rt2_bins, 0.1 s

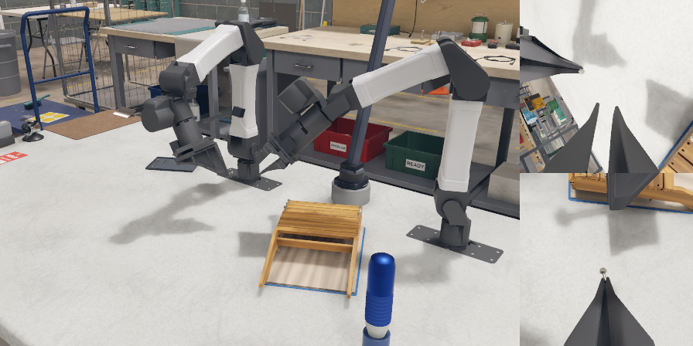R 292 -170 132, 1 50 -87, 75 57 34, 1. L 258 -92 147, 52 -55 -66, -21 66 -72, 16. Camera 1150 657 618, -71 -59 -38, -64 77 -2

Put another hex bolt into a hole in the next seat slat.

0 127 137 130 131 135 123 255 127 127 130 124 122 126 200
